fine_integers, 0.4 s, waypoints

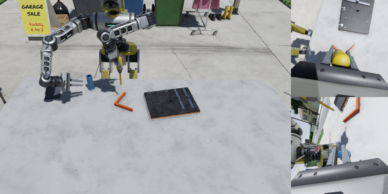R 476 -187 124, -41 82 -40, 66 -3 -75, 14. L 472 76 255, -5 37 -93, 99 12 0, 37. Base. Camera 1570 228 978, -75 0 -66, -1 100 0
47550,-18650,12373,-17000,-10258,-941,1421,47247,7615,25471,-18826,-21214,-3565,3720,0,0,0

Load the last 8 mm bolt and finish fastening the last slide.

47533,-22331,13288,-20901,-5457,3030,1421,47793,14929,25565,-11136,-25500,-2166,2750,-35,-12,3
